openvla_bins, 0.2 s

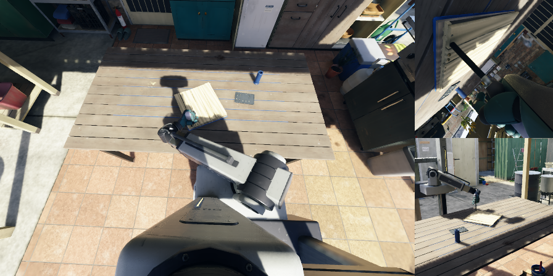R -47 -127 844, 99 -12 9, -15 -84 52, 0, tips 36 65 102, 19 32 74, 5 29 74, -8 26 69, -20 27 70. Base. Camera 884, 0 -36 -93

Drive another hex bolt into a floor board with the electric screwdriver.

128 128 128 128 128 128 0 128 128 128 128 128 128 128 128 128 128 128 128 128 128 128 128 128 128
